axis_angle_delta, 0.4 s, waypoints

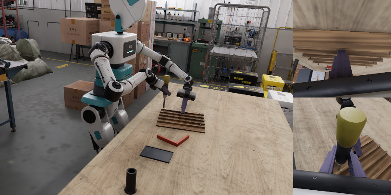R 413 34 152, 41 68 -61, 86 -52 0, 30. L 531 54 27, 5 -74 -67, 96 23 -18, 0. Base. Camera 757 -1478 678, -29 89 -35, 94 33 7

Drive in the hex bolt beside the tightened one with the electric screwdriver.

right position: 0.6 -0.1 0.0; rotation: -0.52 -0.18 -0.83 0.9; gripper: 0.0
left position: -0.2 0.1 -1.4; rotation: 0.92 0.28 -0.28 1.6
base: 0.0 0.0 0.0
